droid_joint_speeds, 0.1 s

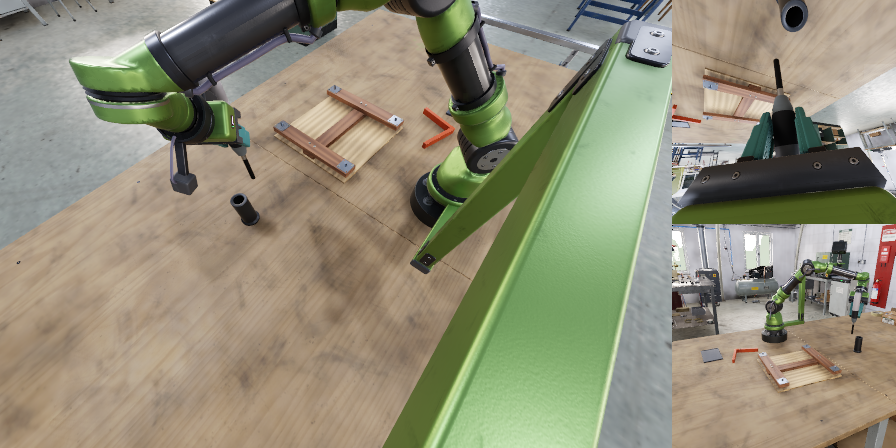R joints -37 37 25 71 -85 114 79, 385 295 224, 36 -49 -79, 79 62 -2, 32. Camera 19 449 527, 29 -37 -88, -79 -61 0

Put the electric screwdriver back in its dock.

[-0.28, 0.48, 0.15, -0.64, -0.63, 0.51, -0.23, 0.76]
